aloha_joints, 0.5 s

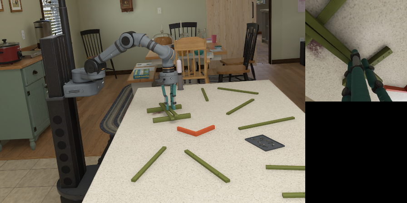R joints 42 -22 52 67 -22 69 -142, 621 -279 54, 1 -6 -100, 96 27 -1, 27. Torso joints 664. Base. Camera 718 -2196 631, -10 96 -27, 99 8 -8
[0.733, -0.391, 0.903, 1.178, -0.393, 1.213, -2.485, 0.21, 0.664, 0.000, 0.000, 0.000]

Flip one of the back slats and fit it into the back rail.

[0.733, -0.390, 0.909, 1.176, -0.390, 1.208, -2.485, 0.00, 0.664, 0.000, 0.000, 0.000]
